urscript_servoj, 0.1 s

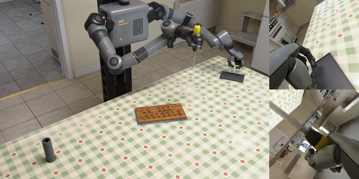R joints 54 12 -50 101 -22 -67 -27, 635 90 386, 93 -36 -1, 36 93 -1, 0, tips 38 58 105, 24 37 71, 6 36 70, -12 33 64. L joints -7 68 -4 104 36 -64 59, 517 545 66, -1 0 -100, -80 -61 1, 2, tips 18 -33 107, 25 -59 109, 6 -44 74, -13 -40 66. Torso joints 598. Base. Camera 1553 -824 950, -72 43 -55, 52 86 -2
servoj([0.9415, 0.2165, -0.8814, 1.7688, -0.3845, -1.1666, -0.4704]) # right
rq_move(255) # right
set_thumb([0.038, 0.058, 0.105]) # right
set_index([0.024, 0.037, 0.071]) # right
set_middle([0.006, 0.036, 0.070]) # right
set_ring([-0.012, 0.033, 0.064]) # right
servoj([-0.1259, 1.1938, -0.0667, 1.8237, 0.6198, -1.1100, 1.0244]) # left
rq_move(250) # left
set_thumb([0.018, -0.033, 0.107]) # left
set_index([0.025, -0.059, 0.109]) # left
set_middle([0.006, -0.044, 0.074]) # left
set_ring([-0.013, -0.040, 0.066]) # left
set_torso([0.598])
set_base([0.000, 0.000, 0.0000])

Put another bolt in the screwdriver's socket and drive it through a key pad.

servoj([0.9426, 0.2143, -0.8784, 1.7702, -0.3786, -1.1714, -0.4725]) # right
set_thumb([0.037, 0.062, 0.103]) # right
set_index([0.023, 0.045, 0.057]) # right
set_middle([0.009, 0.046, 0.057]) # right
set_ring([-0.011, 0.043, 0.054]) # right
servoj([-0.1398, 1.2534, -0.0449, 1.7562, 0.8430, -0.9167, 0.6733]) # left
rq_move(251) # left
set_thumb([0.018, -0.033, 0.108]) # left
set_base([0.000, 0.000, 0.0002])
